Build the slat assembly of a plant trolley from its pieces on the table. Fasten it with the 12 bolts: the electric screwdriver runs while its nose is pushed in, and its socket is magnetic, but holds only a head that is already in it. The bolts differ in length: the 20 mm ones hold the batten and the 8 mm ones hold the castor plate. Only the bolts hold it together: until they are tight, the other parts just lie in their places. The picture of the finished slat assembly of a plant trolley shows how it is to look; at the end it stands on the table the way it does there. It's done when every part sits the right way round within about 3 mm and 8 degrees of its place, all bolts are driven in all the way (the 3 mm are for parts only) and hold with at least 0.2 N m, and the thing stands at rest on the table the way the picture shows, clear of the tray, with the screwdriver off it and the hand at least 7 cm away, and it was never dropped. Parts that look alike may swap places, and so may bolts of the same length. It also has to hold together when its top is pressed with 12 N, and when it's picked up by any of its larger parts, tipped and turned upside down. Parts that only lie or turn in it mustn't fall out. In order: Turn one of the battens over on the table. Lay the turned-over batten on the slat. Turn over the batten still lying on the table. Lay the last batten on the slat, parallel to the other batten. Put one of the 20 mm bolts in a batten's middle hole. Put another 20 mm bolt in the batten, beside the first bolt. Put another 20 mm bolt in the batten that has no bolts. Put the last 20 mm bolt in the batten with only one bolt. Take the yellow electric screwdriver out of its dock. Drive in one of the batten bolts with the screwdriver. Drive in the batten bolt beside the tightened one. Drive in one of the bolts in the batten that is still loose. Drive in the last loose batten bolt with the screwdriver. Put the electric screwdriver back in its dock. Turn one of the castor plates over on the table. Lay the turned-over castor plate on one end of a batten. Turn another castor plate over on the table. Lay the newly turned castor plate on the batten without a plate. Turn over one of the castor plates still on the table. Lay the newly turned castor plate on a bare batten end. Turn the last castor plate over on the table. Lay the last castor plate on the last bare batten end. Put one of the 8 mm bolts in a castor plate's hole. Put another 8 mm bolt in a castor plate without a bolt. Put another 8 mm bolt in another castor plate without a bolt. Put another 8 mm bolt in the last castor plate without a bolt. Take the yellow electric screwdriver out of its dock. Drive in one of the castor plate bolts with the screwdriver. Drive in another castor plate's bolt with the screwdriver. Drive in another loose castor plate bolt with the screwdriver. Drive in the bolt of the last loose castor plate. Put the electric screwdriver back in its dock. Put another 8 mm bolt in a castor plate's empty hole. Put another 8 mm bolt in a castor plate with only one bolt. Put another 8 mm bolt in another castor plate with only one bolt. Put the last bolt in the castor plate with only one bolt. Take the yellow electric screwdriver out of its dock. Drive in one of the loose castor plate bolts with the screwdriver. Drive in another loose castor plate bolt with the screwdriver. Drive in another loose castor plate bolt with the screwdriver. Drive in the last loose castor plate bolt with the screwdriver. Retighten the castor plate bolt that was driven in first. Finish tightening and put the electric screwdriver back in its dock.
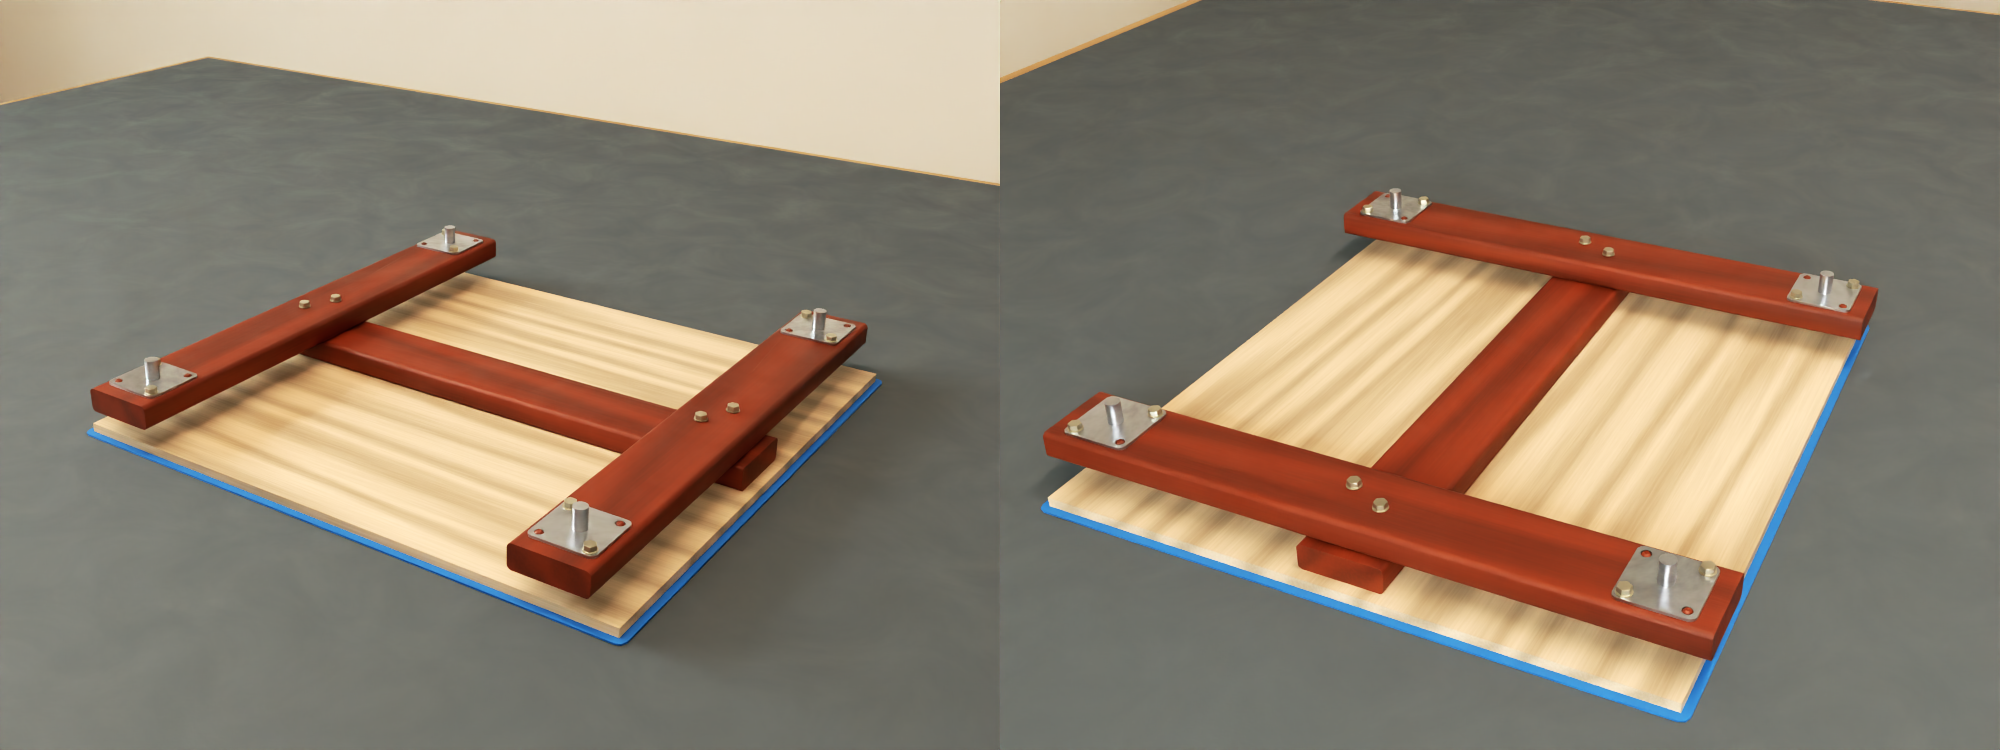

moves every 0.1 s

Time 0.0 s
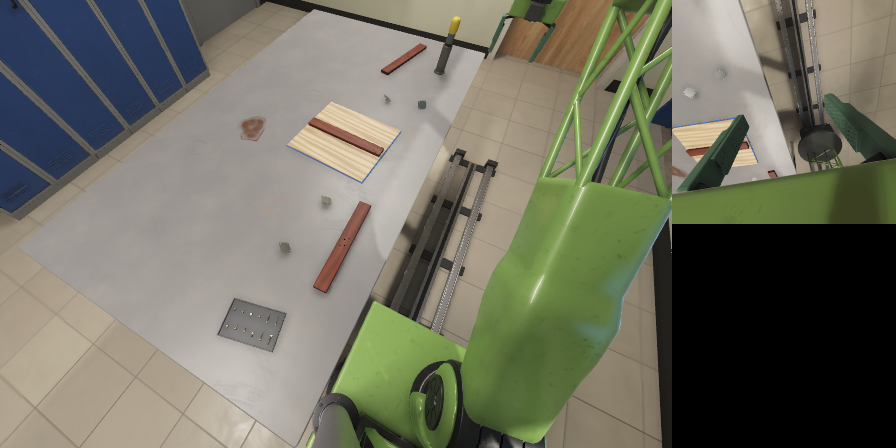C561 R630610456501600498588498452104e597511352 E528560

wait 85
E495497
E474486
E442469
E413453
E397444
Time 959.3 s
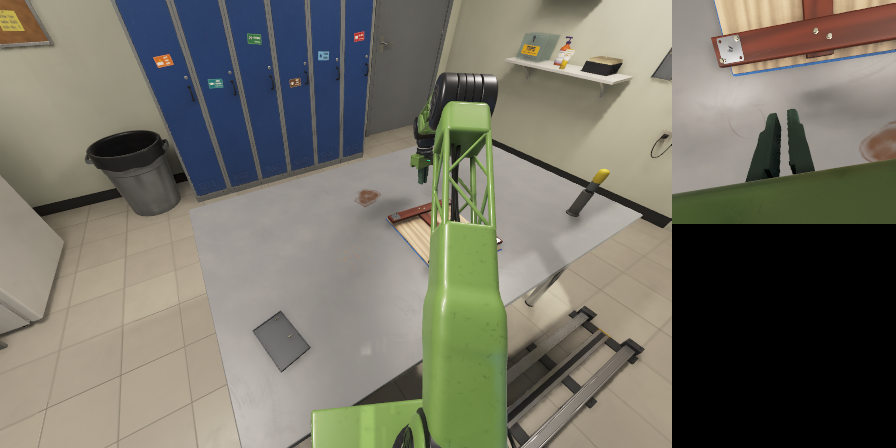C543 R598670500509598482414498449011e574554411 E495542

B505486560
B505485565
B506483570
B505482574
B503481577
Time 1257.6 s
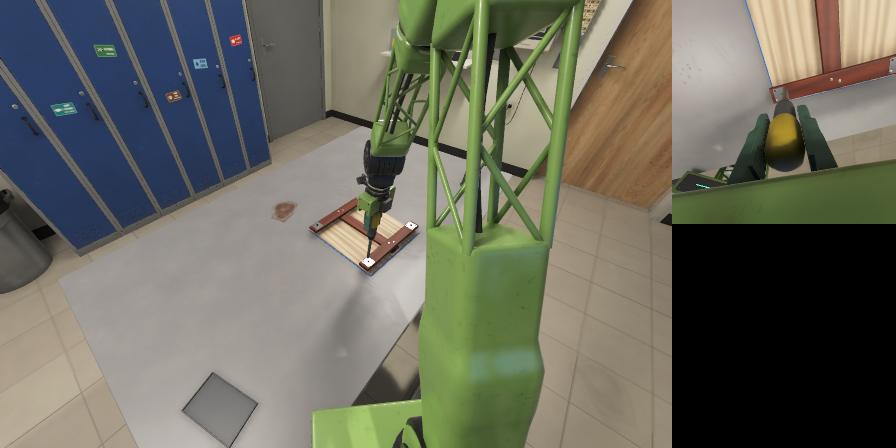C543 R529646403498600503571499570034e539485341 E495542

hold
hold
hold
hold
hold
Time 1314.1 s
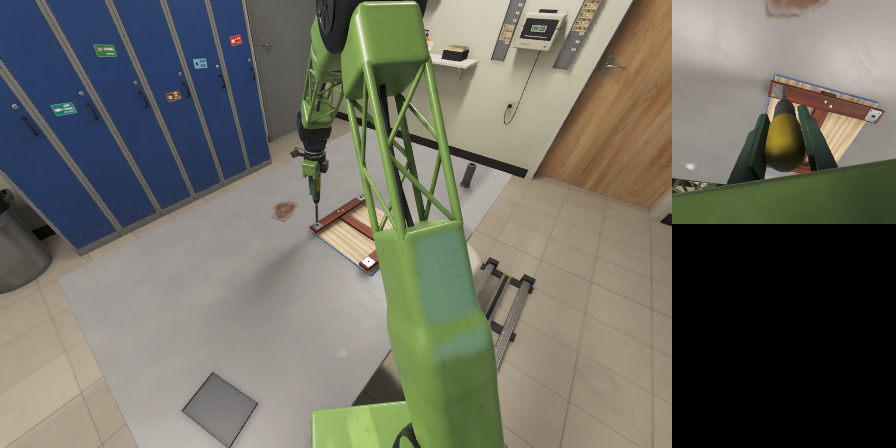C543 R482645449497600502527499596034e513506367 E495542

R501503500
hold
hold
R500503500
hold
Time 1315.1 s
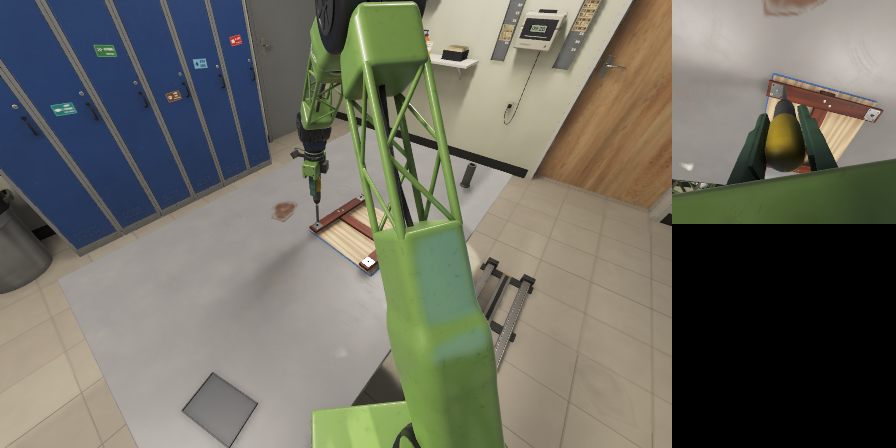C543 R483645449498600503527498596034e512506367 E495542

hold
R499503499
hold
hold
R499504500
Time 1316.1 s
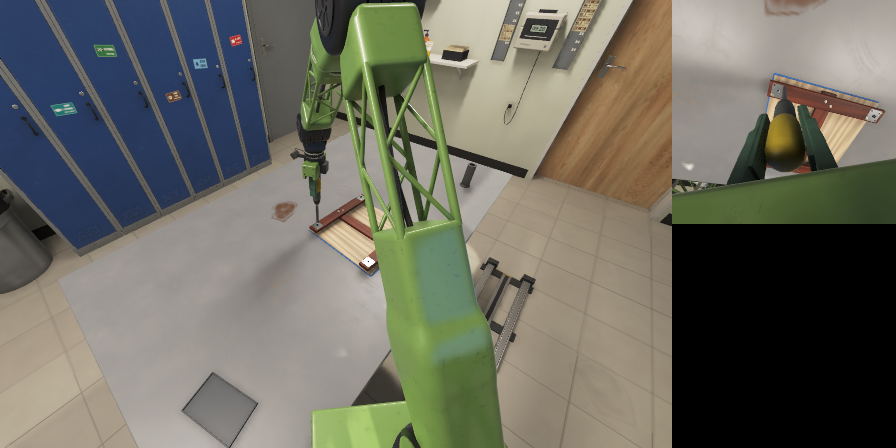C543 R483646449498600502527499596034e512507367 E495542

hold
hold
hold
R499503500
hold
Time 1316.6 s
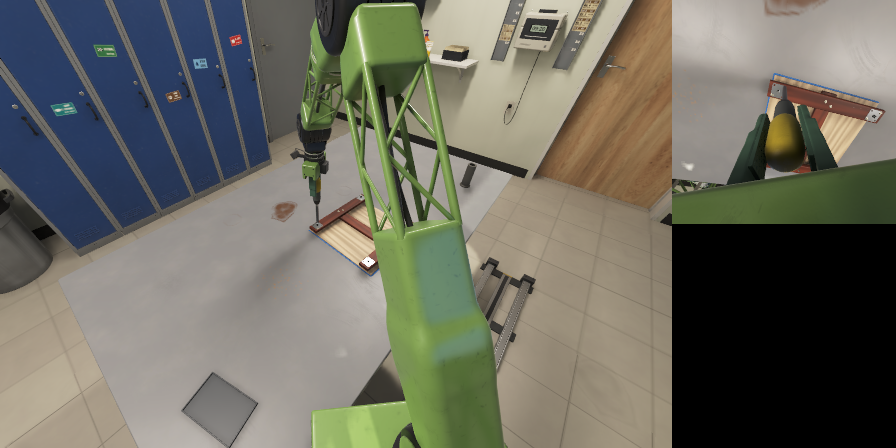C543 R483646449498600502527499596034e512507368 E495542

R499504500
R500504500500500501500
R500503500
hold
R499503500
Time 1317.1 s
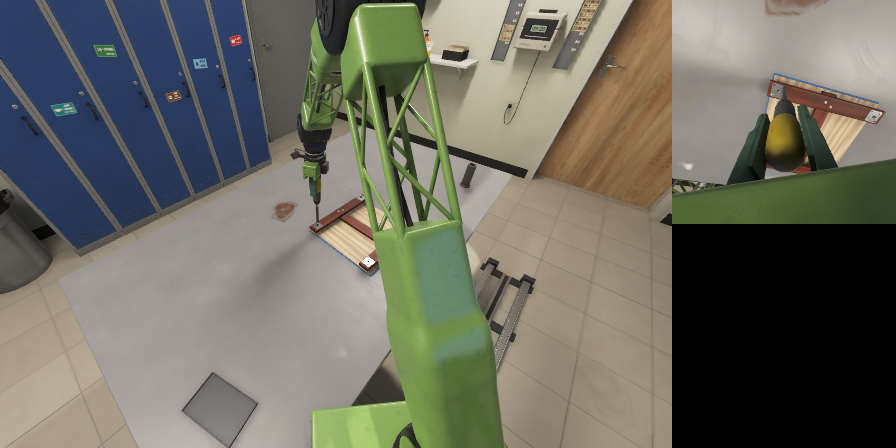C543 R483646449498600502527499596034e512507368 E495542

hold
hold
hold
hold
hold
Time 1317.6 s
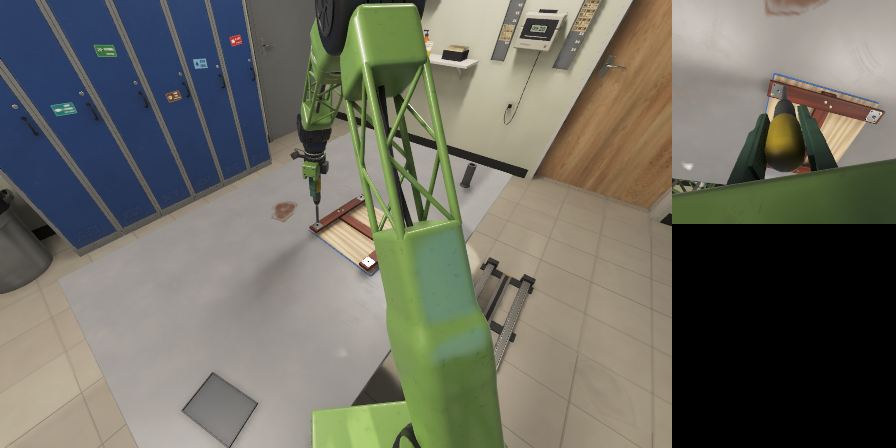C543 R483646449498600502527499596034e512507368 E495542

hold
hold
hold
hold
hold
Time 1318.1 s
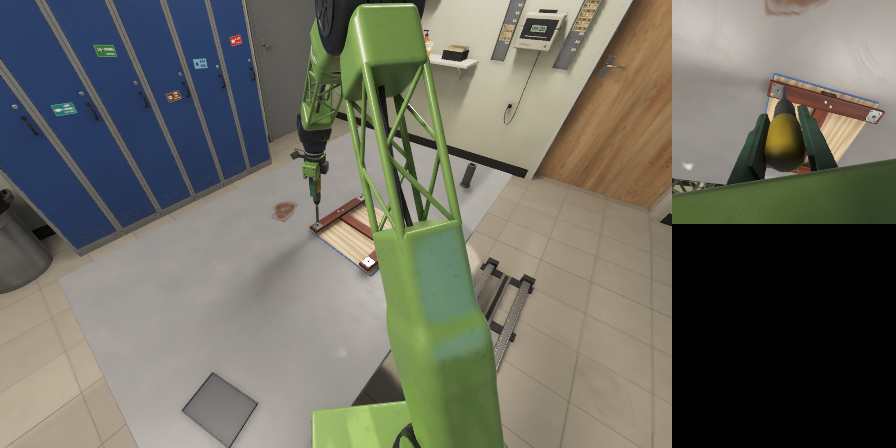C543 R483646449498600502527499596034e512507368 E495542

hold
hold
hold
hold
hold
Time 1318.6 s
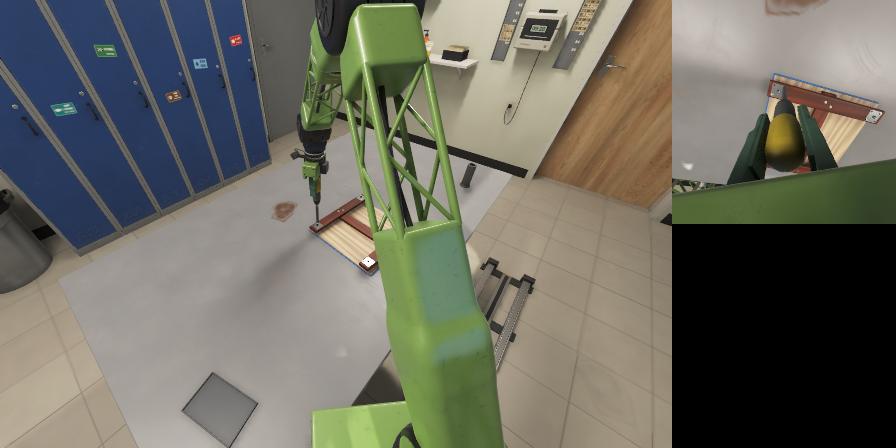C543 R483646449498600502527499596034e512507368 E495542

hold
hold
hold
hold
hold
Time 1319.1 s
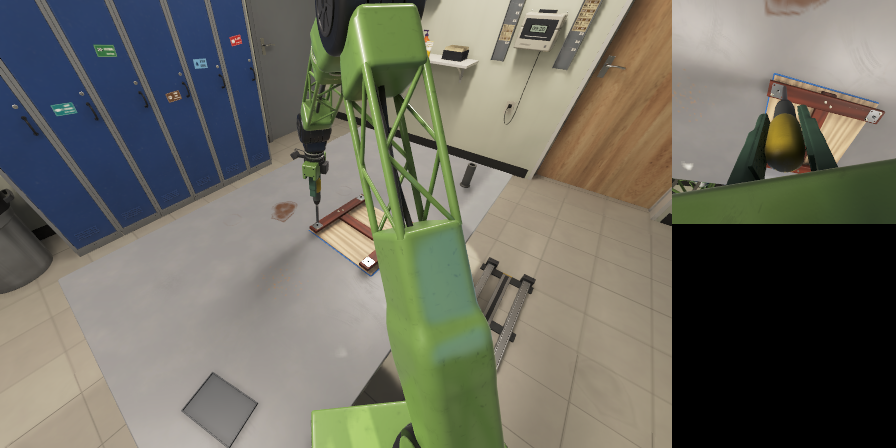C543 R483646449498600502527499596034e512507368 E495542

hold
hold
hold
hold
hold
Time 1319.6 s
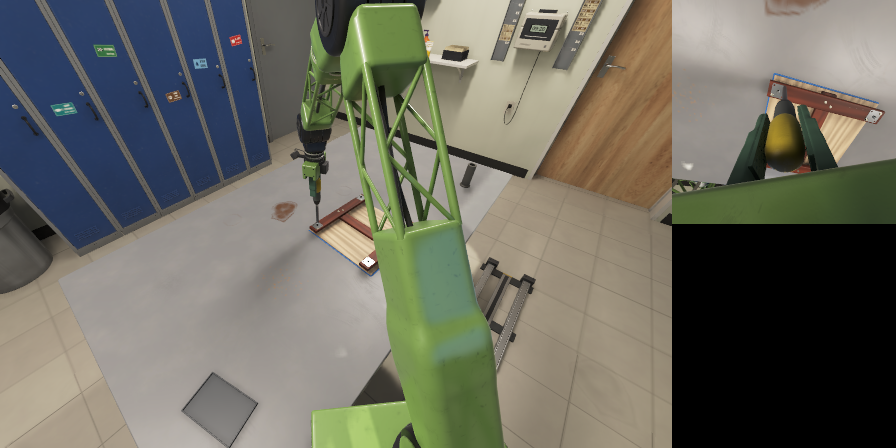C543 R483646449498600502527499596034e512507368 E495542

hold
hold
hold
hold
hold
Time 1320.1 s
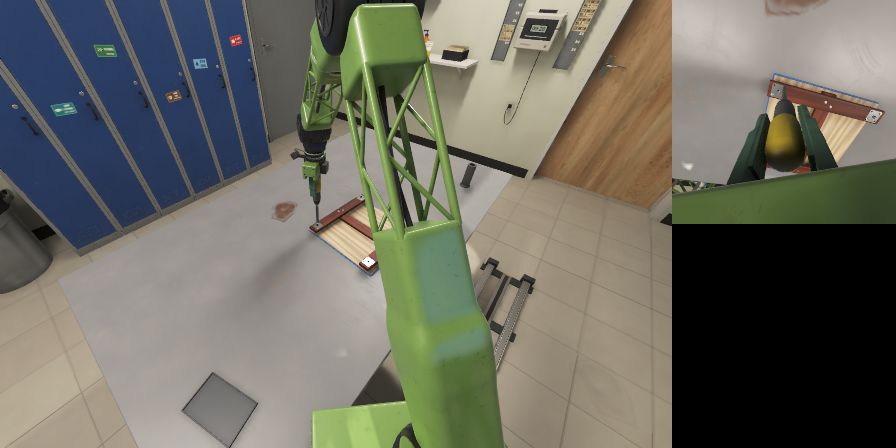C543 R483646449498600502527499596034e512507368 E495542

hold
hold
hold
hold
hold
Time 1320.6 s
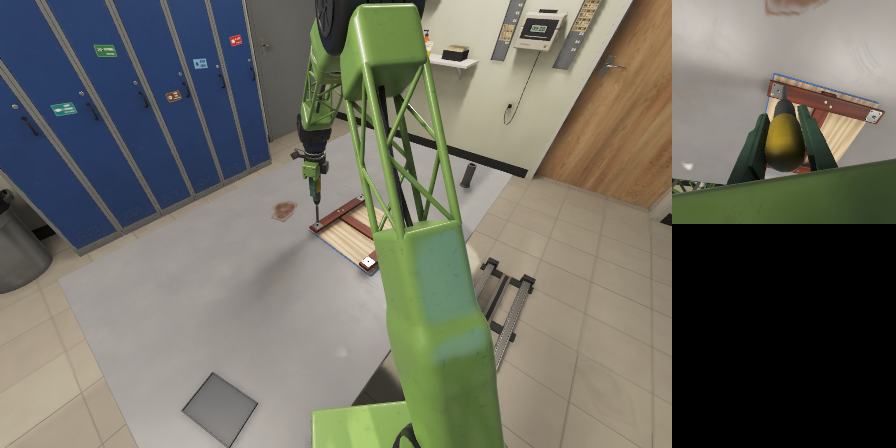C543 R483646449498600502527499596034e512507368 E495542

hold
hold
hold
hold
hold
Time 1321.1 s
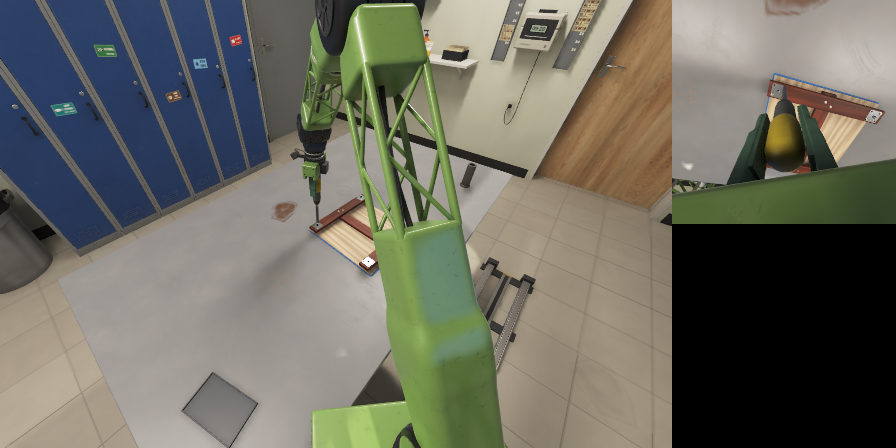C543 R483646449498600502527499596034e512507368 E495542

hold
hold
hold
hold
hold
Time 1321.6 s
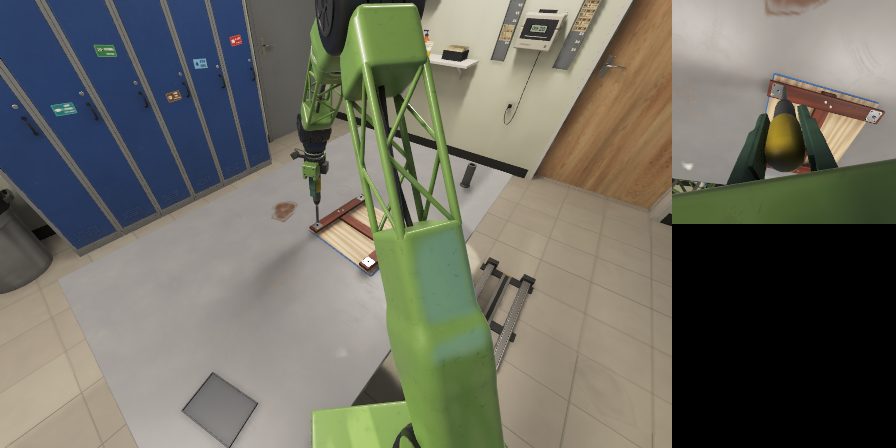C543 R483646449498600502527499596034e512507368 E495542

hold
hold
hold
hold
R499501500
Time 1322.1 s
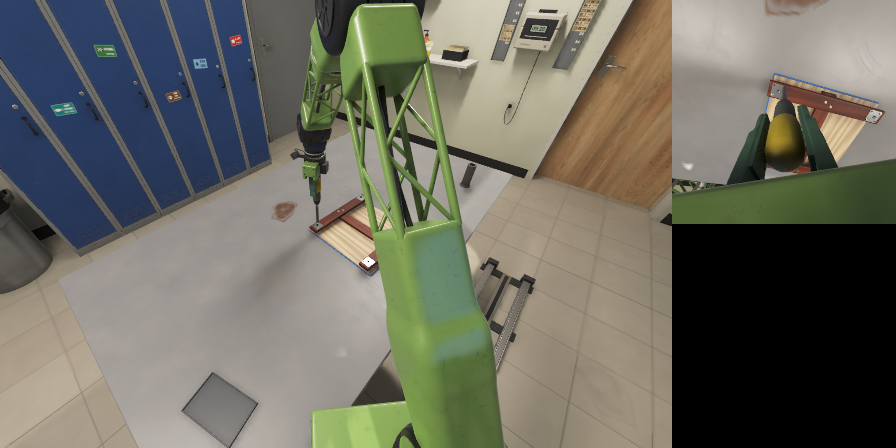C543 R483646449498600502527499596034e512507368 E495542

R499498499
R499496499
R500494500
R500486500
R500480500
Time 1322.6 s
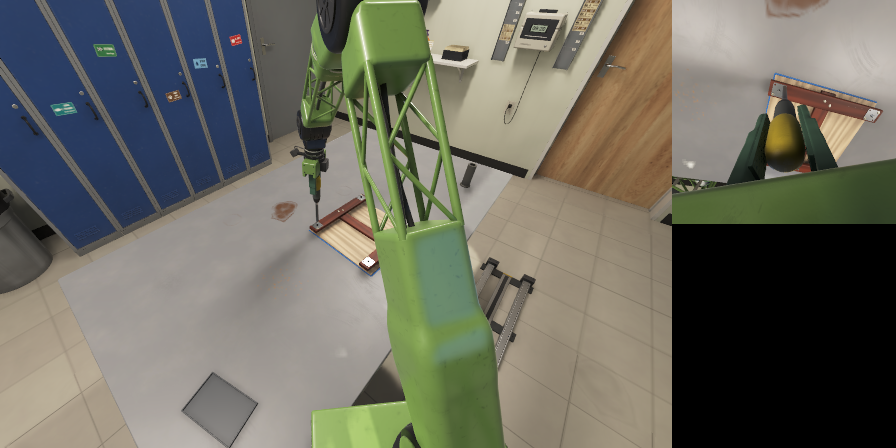C543 R483642448497600502527499596034e513505366 E495542

R500480500
R500484500
R500490500
hold
hold
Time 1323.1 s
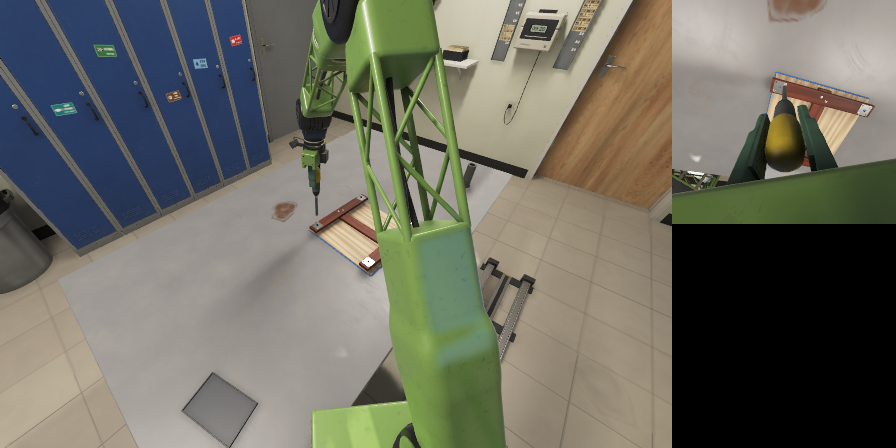C543 R483636448497600502527499596034e514502363 E495542

R500499500
hold
B504497494
B512488480
B523476463
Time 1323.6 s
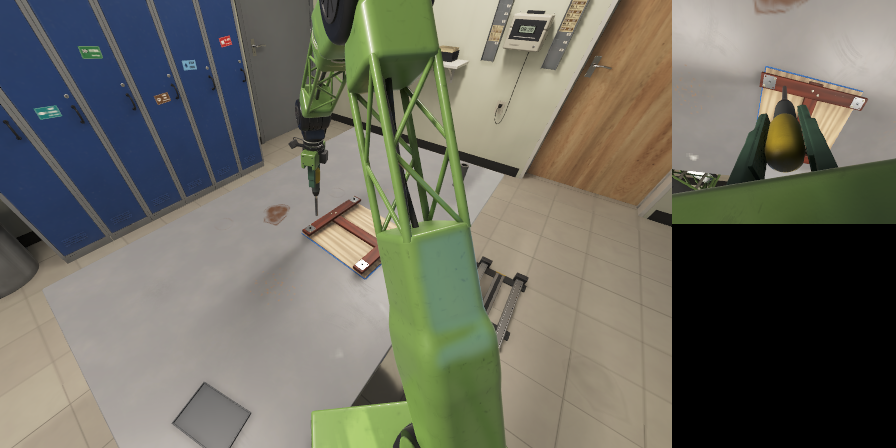C543 R483636449498600502527498596034e511502361 E495542

B533468450
B538466445
B537469447
R499499500 B531476456
B520486471
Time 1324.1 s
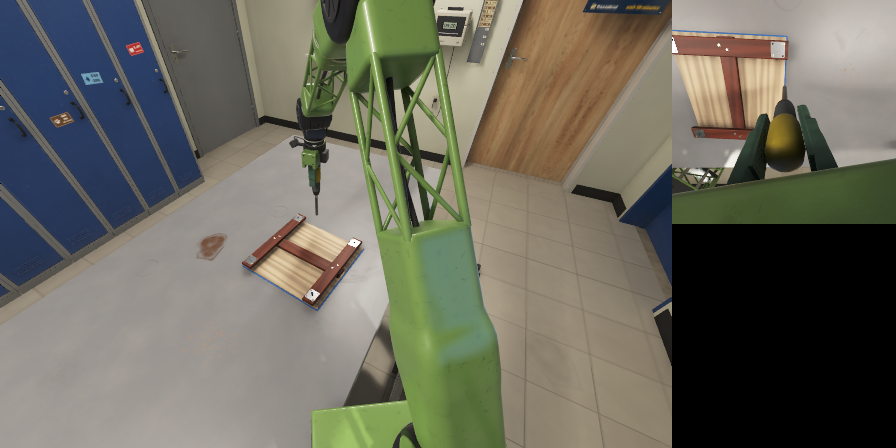C543 R483636448497600502527499596034e514503362 E495542

B507495489
hold
hold
hold
hold
hold
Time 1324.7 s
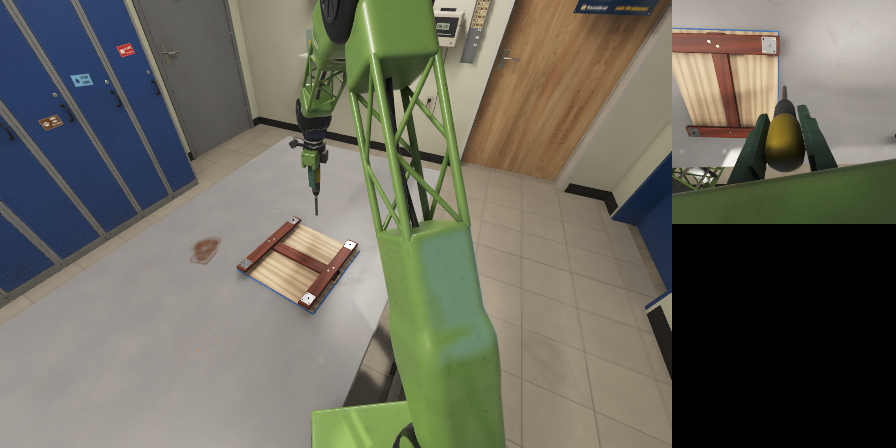C543 R483636449497600502527499596034e514502363 E495542

hold
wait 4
R503499502
R510497507500501500500
R520496513500503500500
R529494520500504500500
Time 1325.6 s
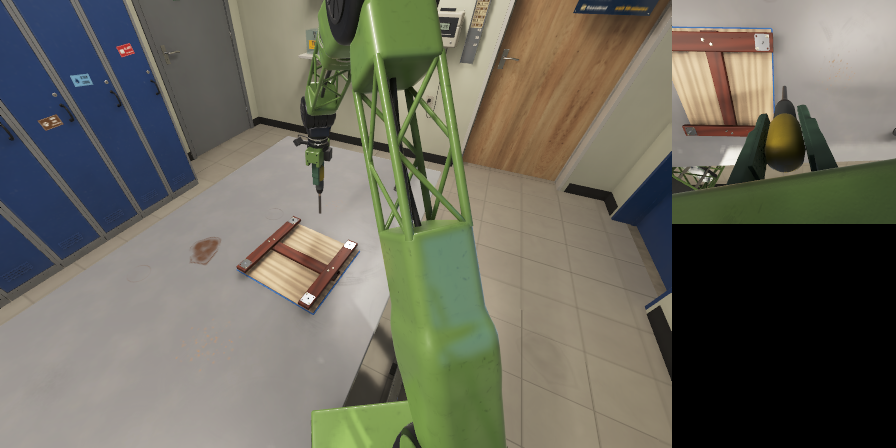C543 R487635452497600502529499596034e517503364 E495542

R534492526500505500500
R538491528500506500500
R540492529500506500500
R540493529500505500500
R539493529501505500500
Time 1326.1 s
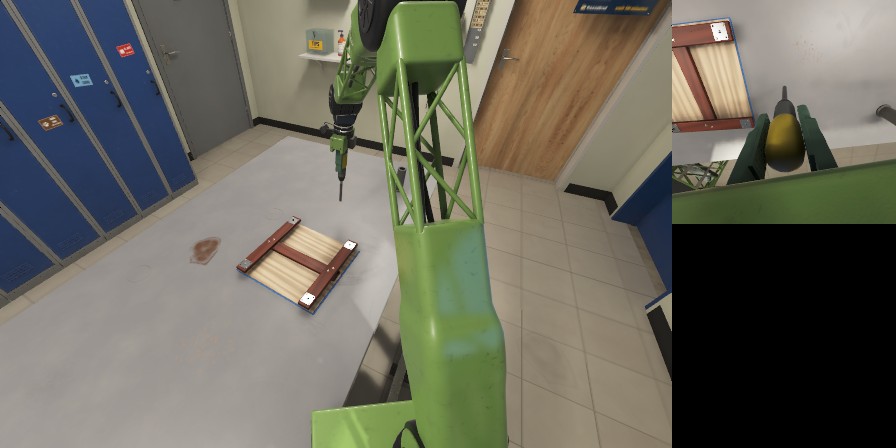C543 R508631467497600502538500592034e528507372 E495542

R539492529501506500500
R539491530500506499500
R540492531500505499500
R540491530501505500500
R541491529501506500500
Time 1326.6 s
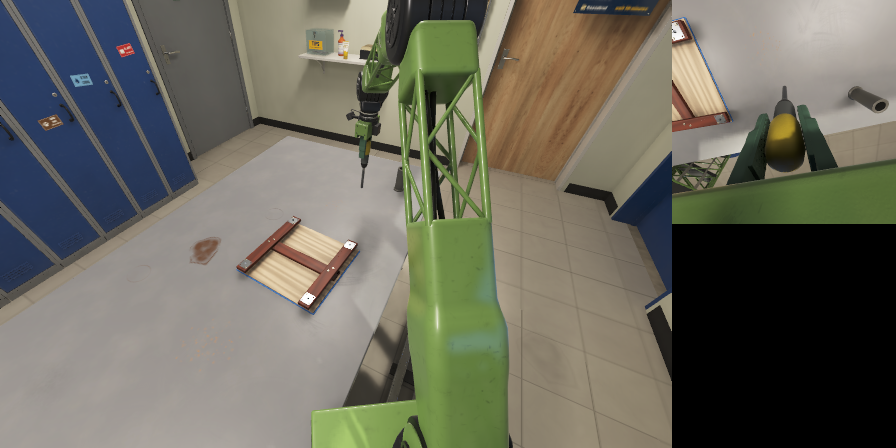C543 R528627482498600502547499588034e540513380 E495542

R540490530500506500500
R540491530500506500500
R540492529500506500500
R540492529501506500500
R540491530501505500500
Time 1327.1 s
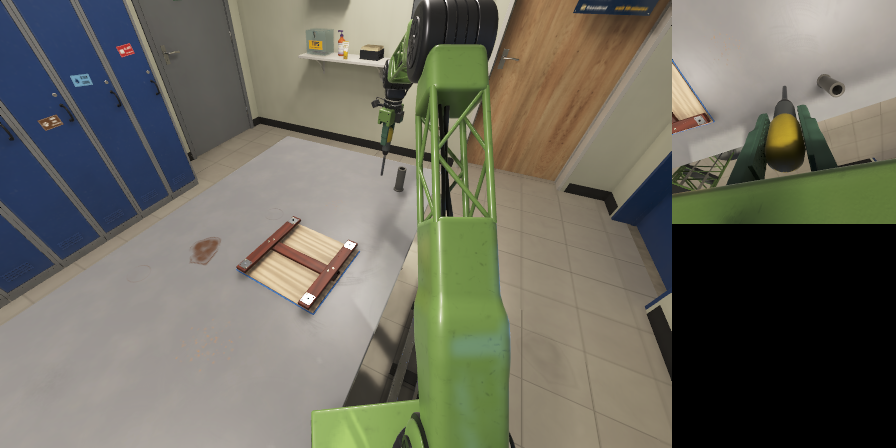C543 R552621501498600503558499581034e552523390 E495542

R540491529500505500500
R539491529500506500500
R537492527501506500500
R532493523501504499500
R524495516500503499500
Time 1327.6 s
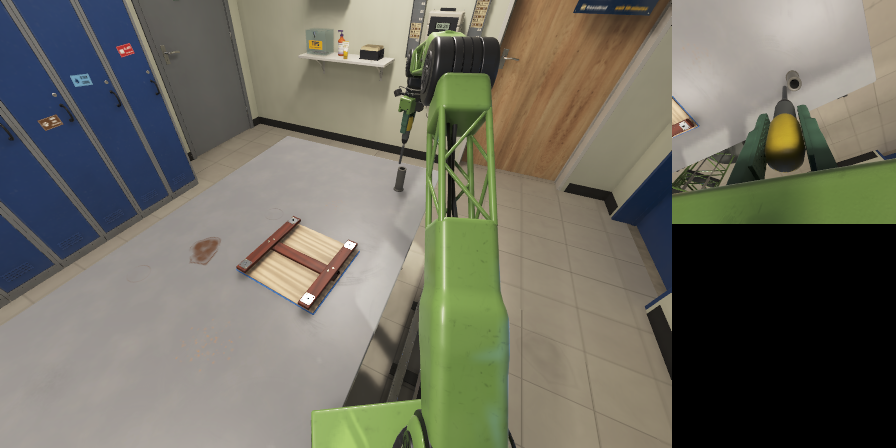C543 R573617516498600503566499575034e563538401 E495542

R514497510500502500500
R506498504
hold
hold
R500499500
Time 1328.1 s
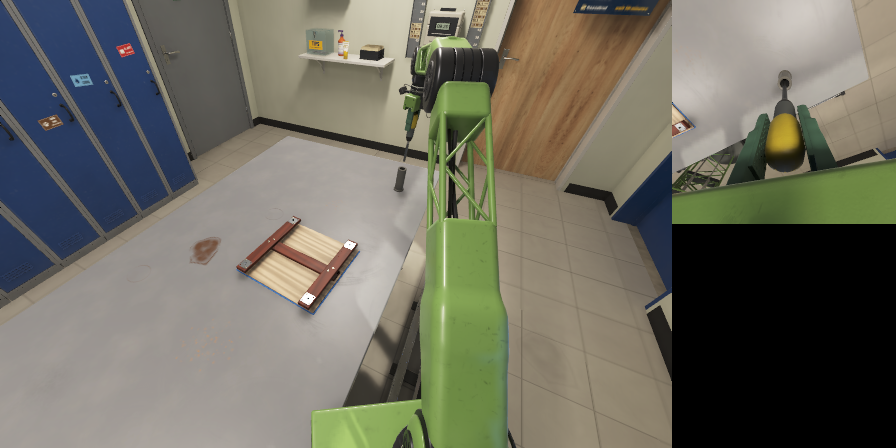C543 R577616519498600503567499574034e565541404 E495542

hold
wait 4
R500500500
R500506500
R499514501
R499520502
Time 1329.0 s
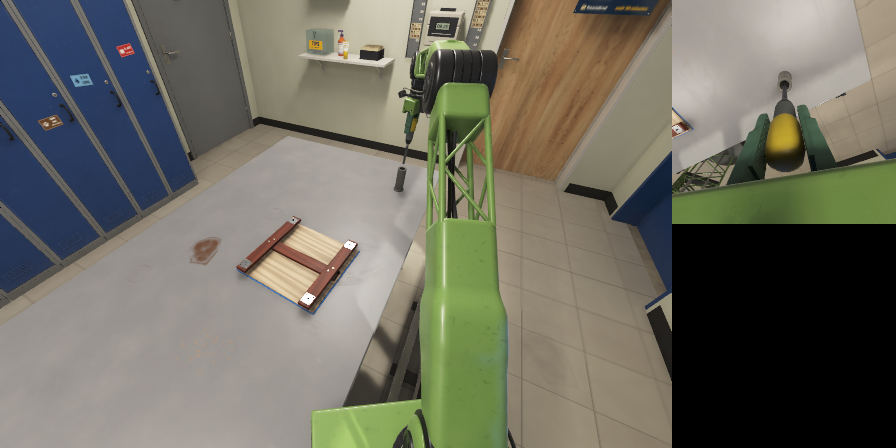C543 R577619519498600503567499574034e565542404 E495542

R499522501
R499524501
R499527500
R500531500
R500531499
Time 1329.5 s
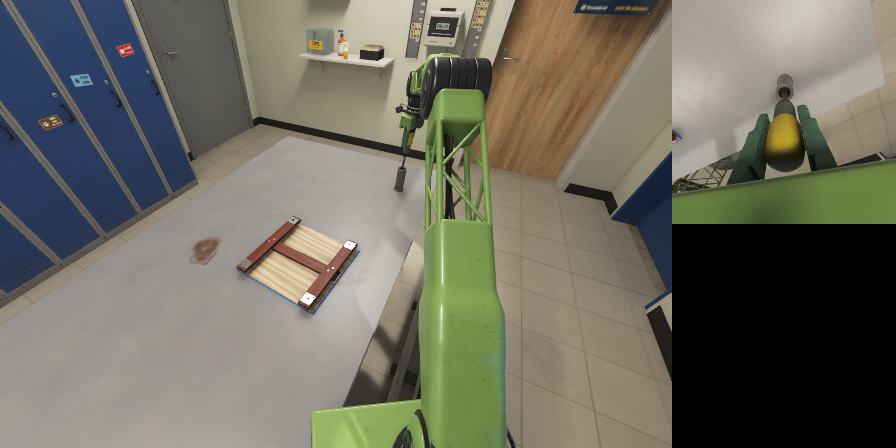C543 R576635519498600503567499574034e566546407 E495542

R500528499
R500524499
R500520499
R500519499
R500514500
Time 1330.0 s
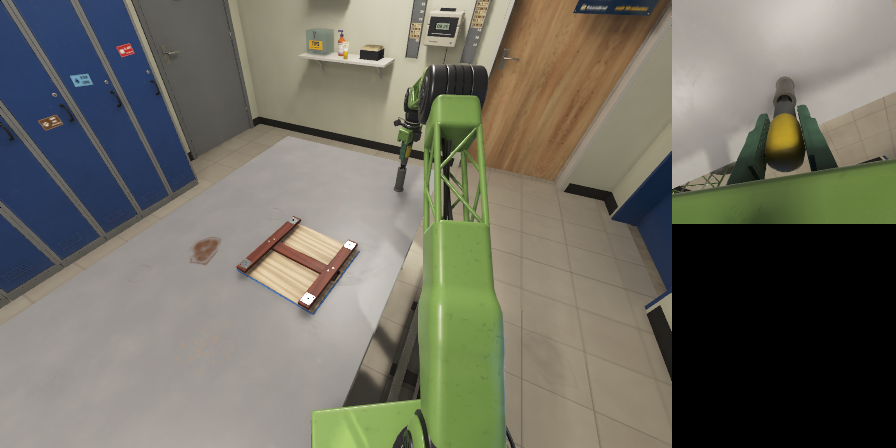C543 R576649519498600503567499574034e566550409 E495542

R500509500
R501506500
R501505500
R501503500
hold
hold
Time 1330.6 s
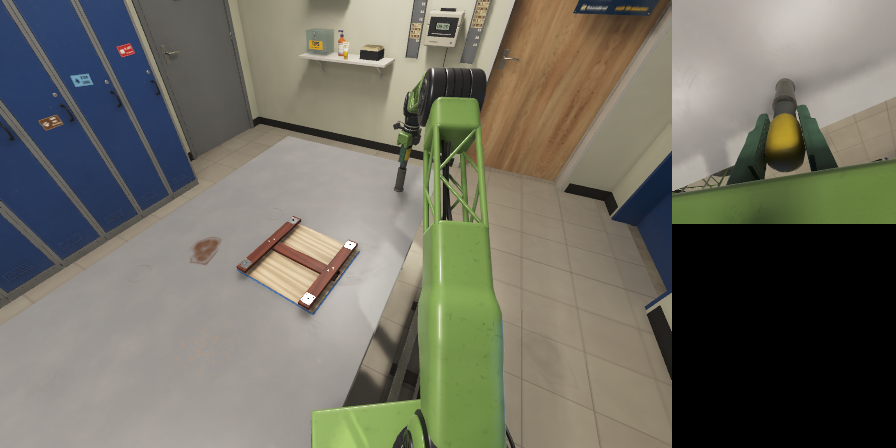C543 R576652519497600503567499574034e566552410 E495542

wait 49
R502499500
R501498499
hold
hold
R501499500499500499517
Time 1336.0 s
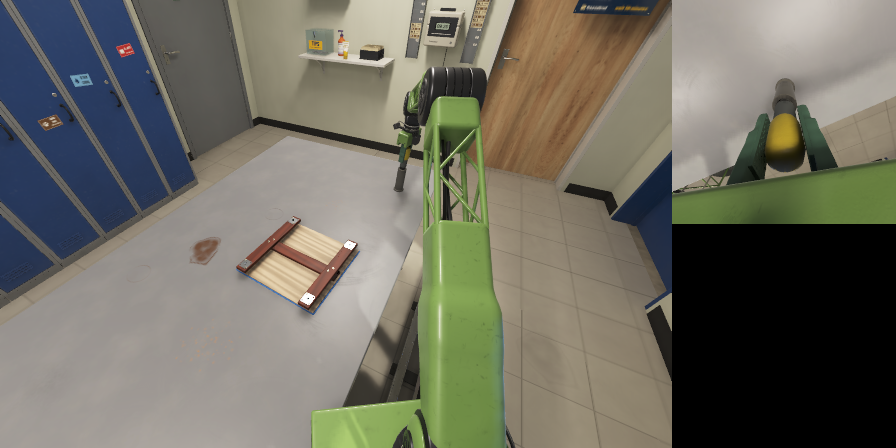C543 R576652519498600503567499574034e566551410 E495542

hold
hold
hold
R500496500
R500489499
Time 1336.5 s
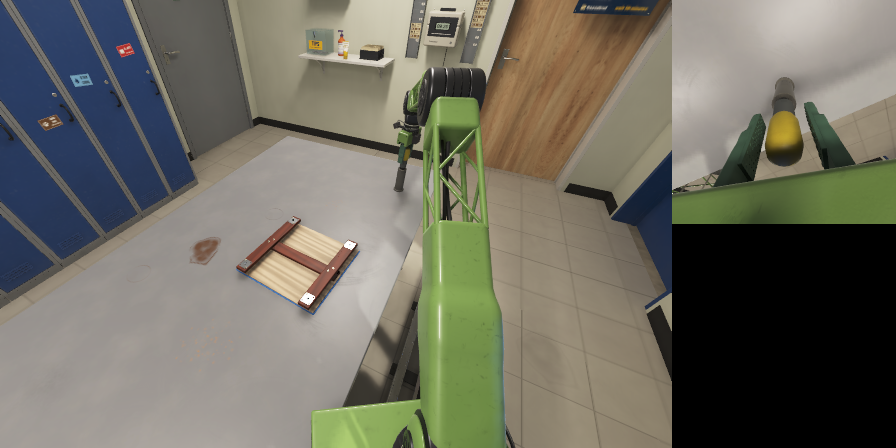C543 R576650519498600503567499574051e566551410 E495542

R500480499500500500503
R500473500
R500470500500500500504
R500470499
R500469500
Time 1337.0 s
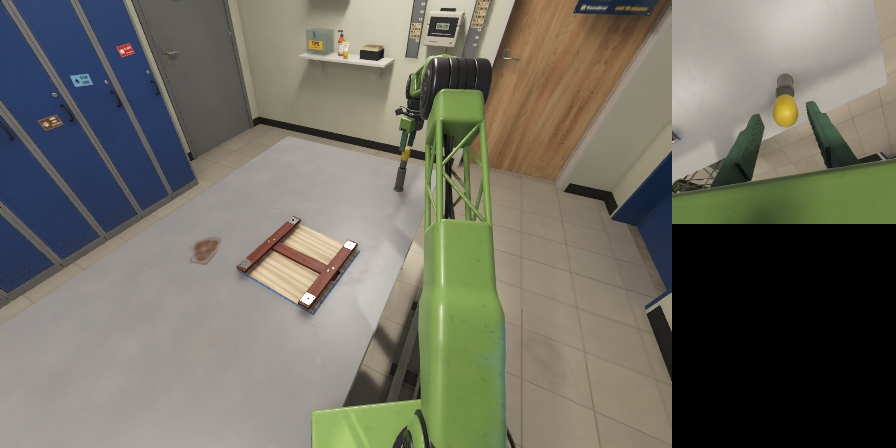C543 R576635519498600503567499574056e565546407 E495542

R500469500
R499470500500500500503
R499471501
R499474501
R500480500
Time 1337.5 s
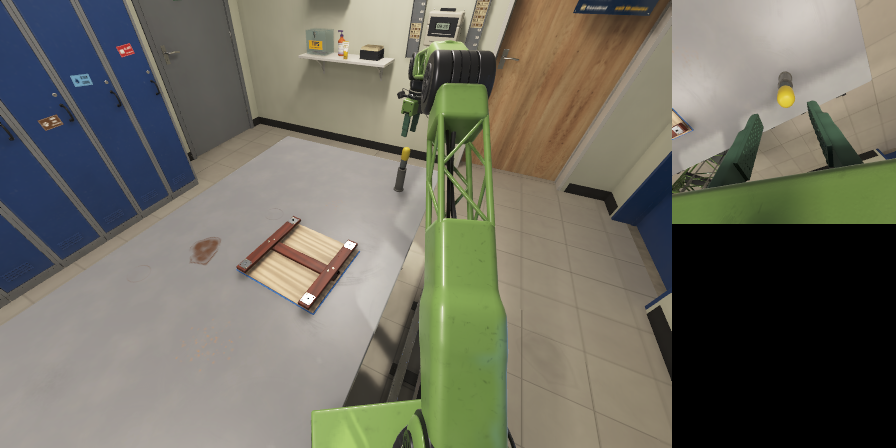C543 R576619519498600503567499574059e565542405 E495542

R500487499
R500495499
R500499500500500500504
hold
R500500500500500500496
